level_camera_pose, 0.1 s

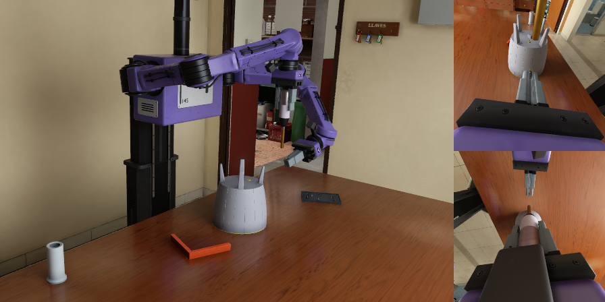R 206 243 1536, 0 100 0, 80 0 -60, 35. L 238 446 1562, -72 36 -60, -62 5 78, 2. Base. Camera 619, 1 26 97, 100 -4 0
R552561634500600500580500440035 L559612640428536440438505578002 B500500500

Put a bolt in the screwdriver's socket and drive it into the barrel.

R551560634500600500580500440026 L554608636430533437433500575005
